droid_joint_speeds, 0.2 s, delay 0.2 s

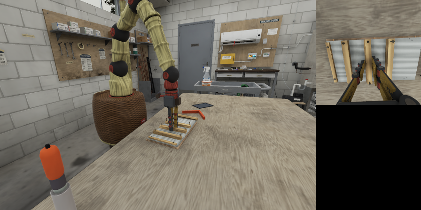R joints 18 16 32 108 1 22 -15, 476 -144 797, 2 0 -100, 8 100 0, 21. Torso joints 174. Base. Camera 712 -817 1141, -41 86 -29, 91 42 -3

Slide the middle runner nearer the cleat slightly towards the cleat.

[0.00, 0.00, 0.00, 0.00, 0.00, 0.00, 0.00, 0.88, 0.000, 0.000, 0.000, 0.00]
